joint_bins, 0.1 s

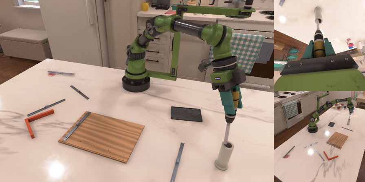R joints -40 45 14 43 -28 79 -34, 438 468 261, 24 37 -90, -86 51 -2, 35. Camera 988 351 632, -79 -28 -54, -33 95 -1

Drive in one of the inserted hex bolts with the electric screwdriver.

141 121 133 138 137 130 120 67
